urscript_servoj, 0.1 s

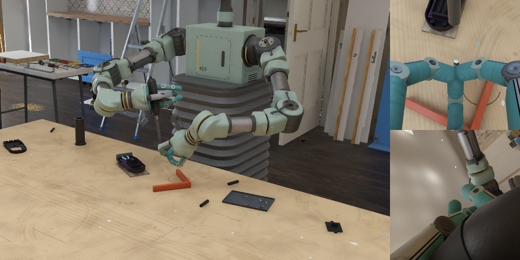R joints 72 18 -85 69 -33 92 -47, 440 81 301, -59 79 16, -80 -57 -18, 24, tips 0 27 134, 12 10 153, -15 8 156. L joints 56 40 -65 86 -91 79 -153, 498 95 96, -13 -76 -63, -91 -16 39, 0, tips 0 8 133, 6 -3 131, -6 -3 132. Torso joints 352. Base. Camera 1780 1125 689, -78 -56 -29, -59 81 3
servoj([1.2514, 0.3203, -1.4761, 1.2118, -0.5677, 1.6000, -0.8128]) # right
rq_move(211) # right
set_thumb([0.000, 0.027, 0.134]) # right
set_index([0.012, 0.010, 0.153]) # right
set_middle([-0.015, 0.008, 0.156]) # right
servoj([0.9847, 0.7002, -1.1345, 1.4966, -1.5902, 1.3861, -2.6632]) # left
rq_move(255) # left
set_thumb([0.000, 0.008, 0.133]) # left
set_index([0.006, -0.003, 0.131]) # left
set_middle([-0.006, -0.003, 0.132]) # left
set_torso([0.352])
set_base([0.000, 0.000, 0.0000])

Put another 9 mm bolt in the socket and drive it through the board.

servoj([1.2405, 0.3005, -1.4820, 1.1798, -0.5883, 1.6286, -0.8421]) # right
rq_move(204) # right
set_thumb([0.004, 0.036, 0.127]) # right
set_index([0.013, 0.009, 0.154]) # right
set_middle([-0.015, 0.004, 0.155]) # right
servoj([0.9826, 0.6809, -1.1359, 1.5224, -1.6065, 1.3609, -2.6133]) # left
set_thumb([0.000, 0.001, 0.128]) # left
set_index([-0.001, 0.001, 0.127]) # left
set_middle([0.001, 0.001, 0.126]) # left
set_base([0.000, 0.000, 0.0003])
